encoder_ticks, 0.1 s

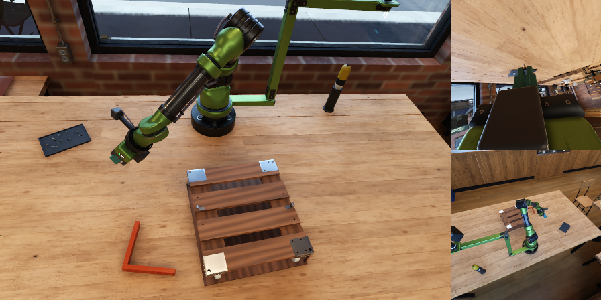R joints -15 35 -56 117 -28 43 -90, 256 -308 105, -28 -56 -78, 85 -52 7, 6. Camera 837 -120 778, -66 14 -74, 12 99 8
1873,2443,1407,3380,1731,2537,1023,6

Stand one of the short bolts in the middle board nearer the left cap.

1744,2471,1378,3395,1693,2568,1080,0
